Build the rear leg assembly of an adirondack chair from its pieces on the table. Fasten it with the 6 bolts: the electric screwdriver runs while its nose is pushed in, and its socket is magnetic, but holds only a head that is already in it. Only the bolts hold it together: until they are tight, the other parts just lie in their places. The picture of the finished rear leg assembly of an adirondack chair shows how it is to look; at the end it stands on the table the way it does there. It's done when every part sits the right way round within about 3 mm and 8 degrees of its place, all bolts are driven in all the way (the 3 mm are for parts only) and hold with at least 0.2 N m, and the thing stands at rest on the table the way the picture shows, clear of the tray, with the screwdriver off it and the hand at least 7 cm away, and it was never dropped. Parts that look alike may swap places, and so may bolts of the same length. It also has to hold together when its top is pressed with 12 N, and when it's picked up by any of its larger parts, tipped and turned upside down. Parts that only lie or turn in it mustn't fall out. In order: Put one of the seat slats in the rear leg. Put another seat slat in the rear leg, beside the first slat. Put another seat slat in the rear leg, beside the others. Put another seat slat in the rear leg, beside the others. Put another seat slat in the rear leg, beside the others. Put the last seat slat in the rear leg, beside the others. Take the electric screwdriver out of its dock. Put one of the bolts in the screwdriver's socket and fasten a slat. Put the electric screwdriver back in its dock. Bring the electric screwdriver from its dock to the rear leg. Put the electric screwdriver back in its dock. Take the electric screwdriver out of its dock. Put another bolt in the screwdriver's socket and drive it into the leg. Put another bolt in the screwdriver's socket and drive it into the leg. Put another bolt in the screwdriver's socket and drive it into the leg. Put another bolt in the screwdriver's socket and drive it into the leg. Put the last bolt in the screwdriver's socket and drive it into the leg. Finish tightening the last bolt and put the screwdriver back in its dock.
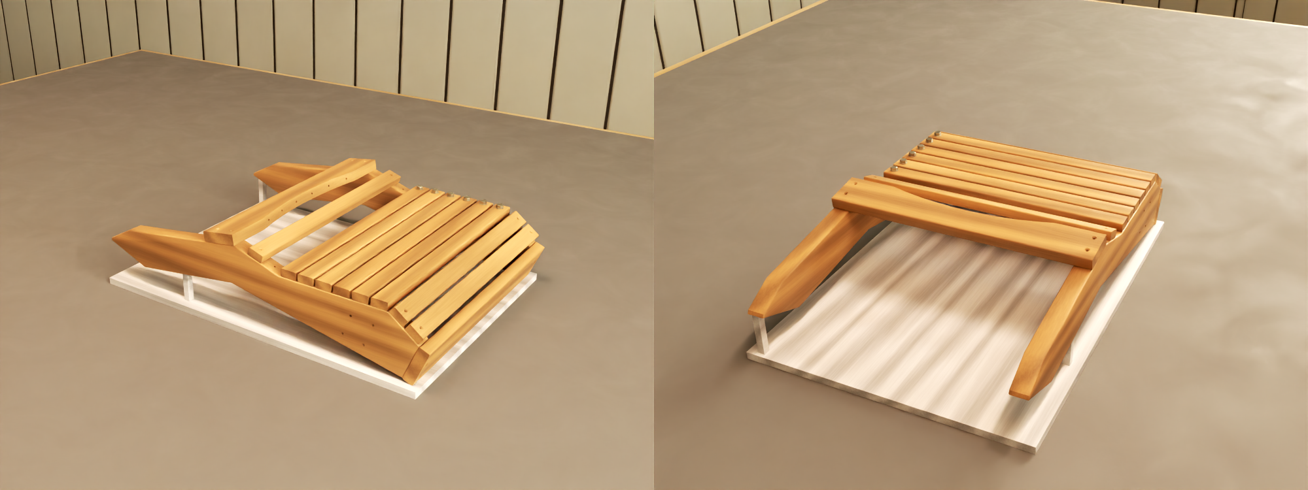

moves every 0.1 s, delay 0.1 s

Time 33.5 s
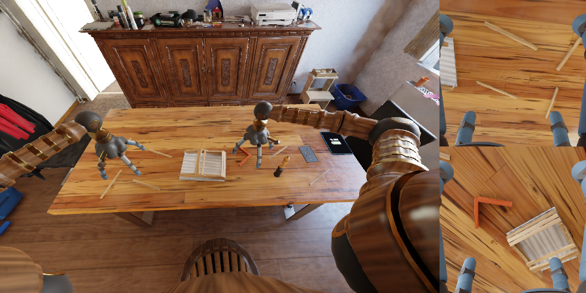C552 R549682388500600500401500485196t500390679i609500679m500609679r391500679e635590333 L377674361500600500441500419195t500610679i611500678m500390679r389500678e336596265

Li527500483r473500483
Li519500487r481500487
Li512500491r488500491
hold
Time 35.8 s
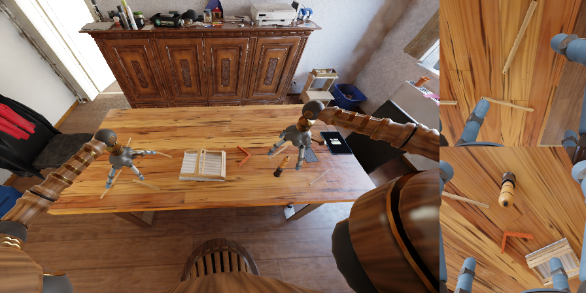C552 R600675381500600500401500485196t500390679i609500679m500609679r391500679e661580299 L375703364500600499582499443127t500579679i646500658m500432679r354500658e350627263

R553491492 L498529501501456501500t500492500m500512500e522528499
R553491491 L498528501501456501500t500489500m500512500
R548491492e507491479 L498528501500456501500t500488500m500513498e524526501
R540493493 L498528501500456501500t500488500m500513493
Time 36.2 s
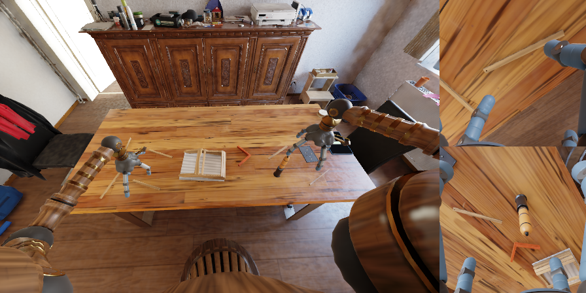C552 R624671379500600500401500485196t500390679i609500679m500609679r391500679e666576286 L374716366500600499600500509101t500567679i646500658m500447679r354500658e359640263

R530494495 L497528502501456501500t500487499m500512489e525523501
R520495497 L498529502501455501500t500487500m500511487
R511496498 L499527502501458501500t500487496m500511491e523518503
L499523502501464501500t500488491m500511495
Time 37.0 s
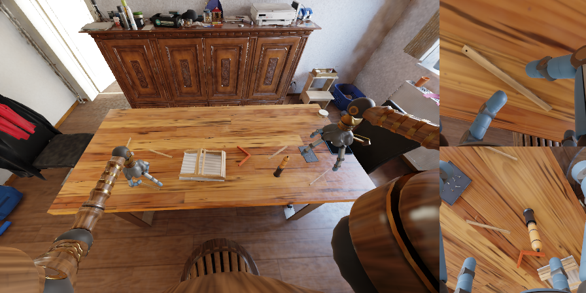C552 R639669377500600500401500485196t500390679i609500679m500609679r391500679e668574279 L373737368500600500531500595038t500533664i646500658m500475663r354500658e379656264

Lt500495500m500503500
Lt500496500
Lt500496500
Lt500499500m500496500
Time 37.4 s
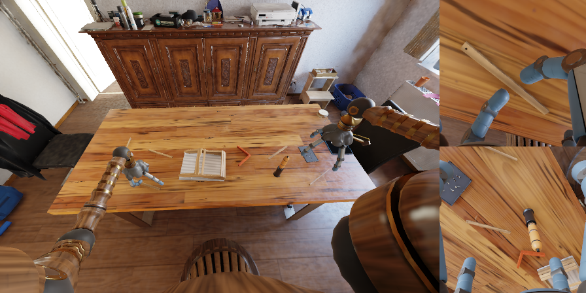C552 R639669377500600500401500485196t500390679i609500679m500609679r391500679e668574279 L373738368500600499529501596027t500525663i646500658m500479663r354500658e379656264

hold
Lm500497500
L499500499
hold
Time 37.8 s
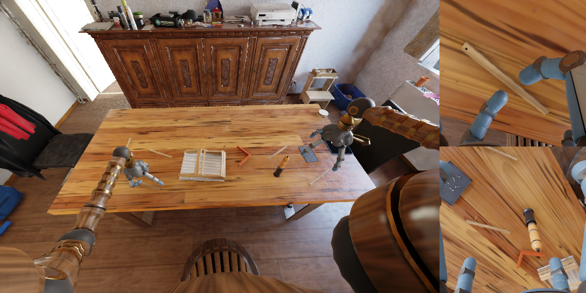C552 R639669377500600500401500485196t500390679i609500679m500609679r391500679e668574279 L373738368500600499529501596030t500525663i646500658m500475663r354500658e379656264

hold
Lt500497500m500503500
Lt500498499m500502499
Lt500496498i496500504m500506497r504500504
Lt500494496i492500506m500508495r508500506
Lt500495497i492500506r508500506
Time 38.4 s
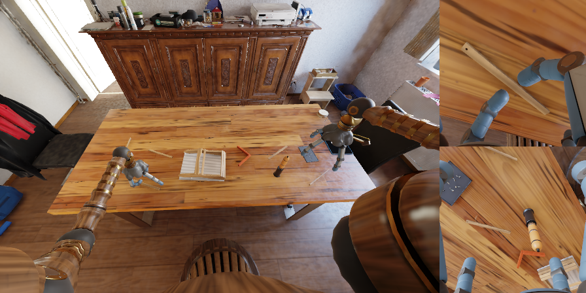C552 R639669377500600500401500485196t500390679i609500679m500609679r391500679e668574279 L373738368500600499529501596023t500522662i644500659m500480661r356500659e379656264

Li492500506m500505497r508500506
Lt500503503i508500494m500496504r492500494
Lt500503503i509500493r491500493
Lm500495504
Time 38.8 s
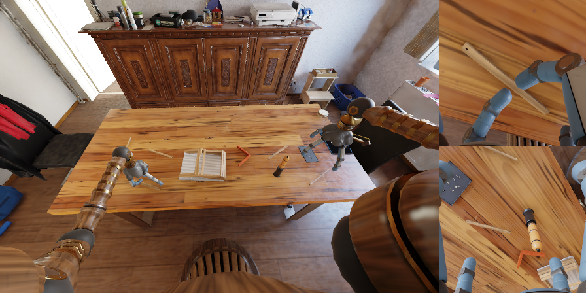C552 R639669377500600500401500485196t500390679i609500679m500609679r391500679e668574279 L373738368500600499529501596017t500519661i641500662m500483660r359500662e379656264

hold
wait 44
L500500498
L501503496
L502506493e508507496
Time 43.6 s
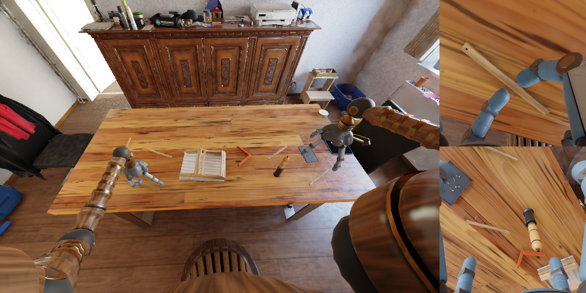C552 R639669377500600500401500485196t500390679i609500679m500609679r391500679e668574279 L373738368500600499529501596021t500521662i646500658m500480663r354500658e379656264

L503511489e515512492
L504514487
L504515487
L503514490
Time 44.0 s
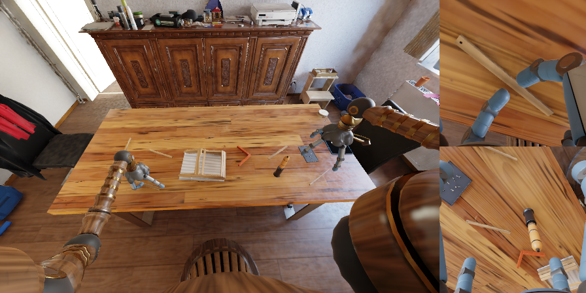C552 R639669377500600500401500485196t500390679i609500679m500609679r391500679e668574279 L375742364501600499529500596021t500521662i646500658m500480663r354500658e384660261

L501511494
L500507497
L500504499
L499502499
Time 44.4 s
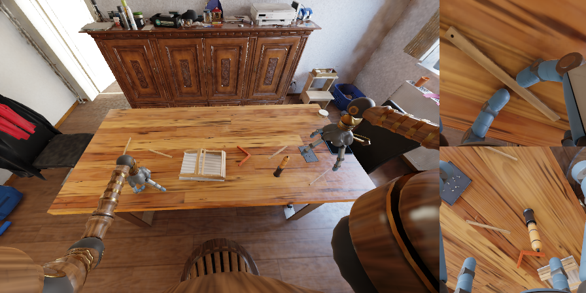C552 R639669377500600500401500485196t500390679i609500679m500609679r391500679e668574279 L376747361500600499529501596021t500521662i646500658m500480663r354500658e386662259

hold
hold
Lt500497500m500504500
L500500499t500496500m500505500
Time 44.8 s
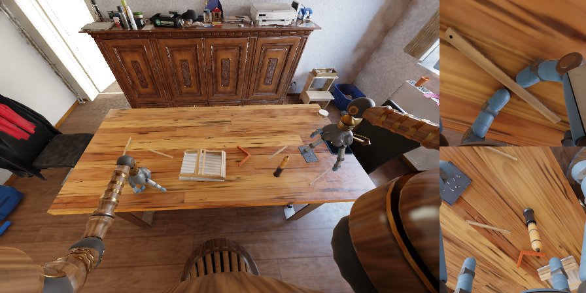C552 R639669377500600500401500485196t500390679i609500679m500609679r391500679e668574279 L376748361500600499529501596021t500520662i646500658m500480663r354500658e386662259

Lt500495500m500505500
Lt500495500m500505500
Lt500498500m500501500
Lt500499499i498500502m500503498r502500502
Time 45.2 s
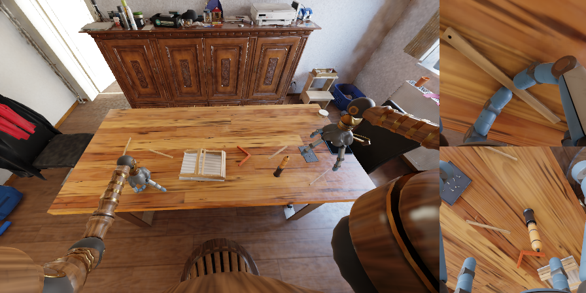C552 R639669377500600500401500485196t500390679i609500679m500609679r391500679e668574279 L376748361500600499529501596010t500515663i646500658m500485663r354500658e386663259

Lt500498498i493500506m500505496r507500506
hold
Lt500497498i492500506r508500506
Li492500506m500504498r508500506
Li492500506r508500506
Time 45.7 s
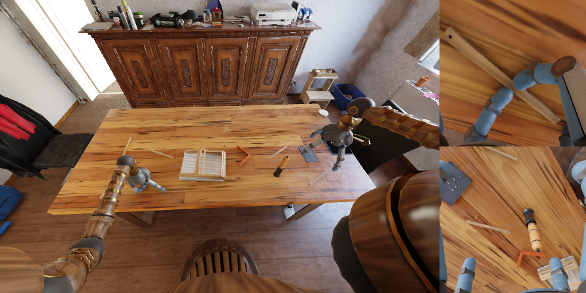C552 R639669377500600500401500485196t500390679i609500679m500609679r391500679e668574279 L376748361500600499529501596008t500514662i639500663m500487662r361500664e386663259

Li492500506r508500505
L499500499i492500506r508500505
L499498499i493500505r508500505
L500495499i495500504r508500505
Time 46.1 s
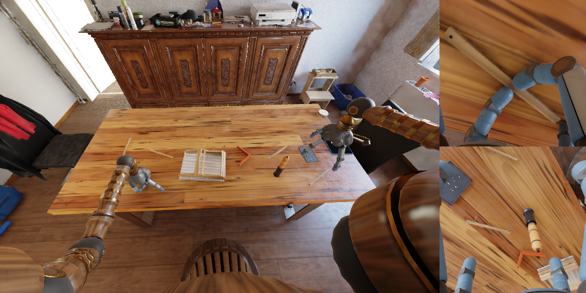C552 R639669377500600500401500485196t500390679i609500679m500609679r391500679e668574280 L375747362500600499529501596008t500514662i636500666m500487662r366500667e386662259

L500492499i497500502r508500505
L500490499i498500501r507500504
hold
Li498500501r504500502
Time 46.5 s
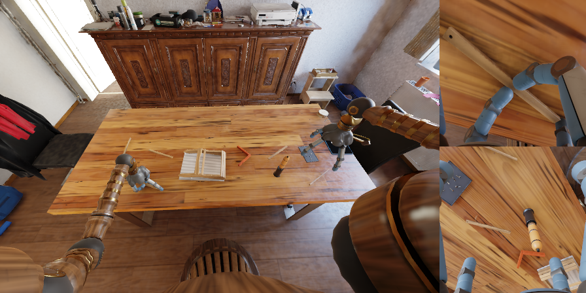C552 R639669377500600500401500485196t500390679i609500679m500609679r391500679e668574279 L376744361500600499529500596008t500514662i630500670m500487662r375500673e386663258

Li497500502
Li496500502
hold
Li498500501
Li497500502
Li496500502
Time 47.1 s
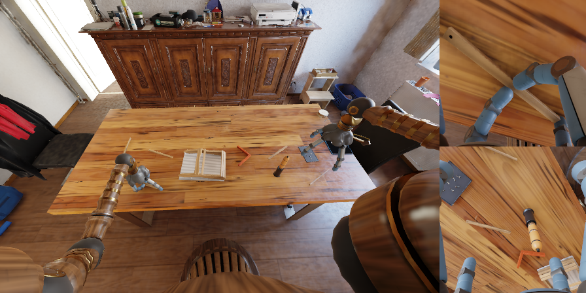C552 R639669377500600500401500485196t500390679i609500679m500609679r391500679e668574279 L376744361500600499529501596008t500514662i625500673m500487662r378500674e386663258

Li498500501
Li499500500
Li499500500
L500498499501501500500
L502494500e496497501
L505489501500502500500
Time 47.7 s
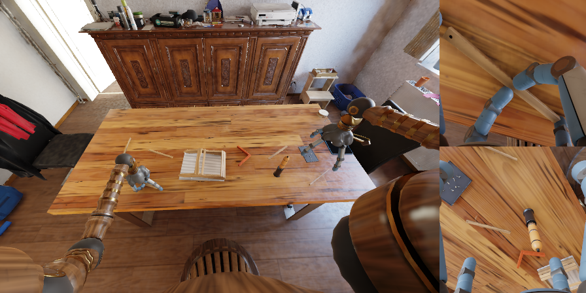C552 R639669377500600500401500485196t500390679i609500679m500609679r391500679e668574279 L376744361500600500530500596008t500514662i621500674m500487662r378500674e386663258

L510481503500504501500
L516474505500506501500
L520467506500508501500e494495509
L523464507500509500500
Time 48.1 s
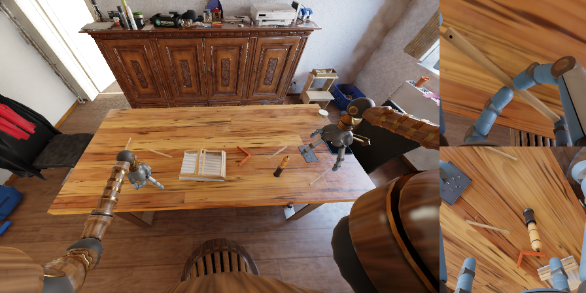C552 R639669377500600500401500485196t500390679i609500679m500609679r391500679e668574279 L381736363499600500535500594008t500514662i621500674m500487662r378500674e385662258

L527467508500509500500
L531472509499510501500m500503498e495492518
L536479512499513501500
L540485515500514501500e500491525
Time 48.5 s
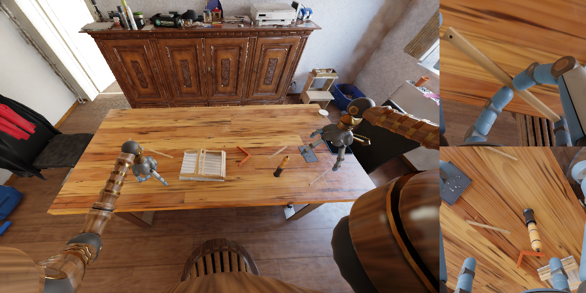C552 R639669377500600500401500485196t500390679i609500679m500609679r391500679e668574279 L393721367497600500548501588008t500514662i621500674m500487662r378500674e383659263

L542493515500515501500
L544497514500516502500e505492528
L545499514500516502500
L544499515500516501500e509491530
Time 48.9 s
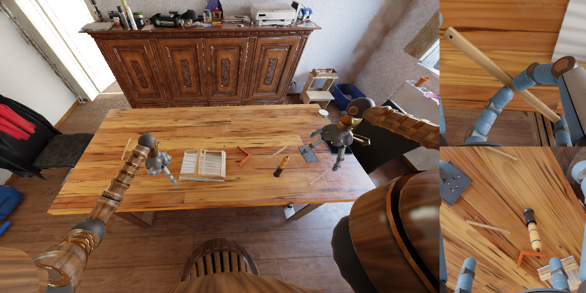C552 R639669377500600500401500485196t500390679i609500679m500609679r391500679e668574279 L411718374495600501567503574008t500514662i621500674m500487662r378500674e384656274

L545499515500516501500
L544499516500516501500e513489533
L544499515500516501500
L544498515500516501500e517487534
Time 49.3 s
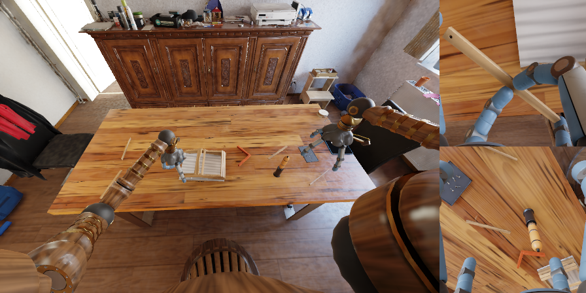C552 R639669377500600500401500485196t500390679i609500679m500609679r391500679e668574279 L431718381492600501583506555008t500514662i621500674m500487662r378500674e389652288

L545499514500515502500
L544499515500515502500e522485534
L545500514499516501500
L544500515499516501500
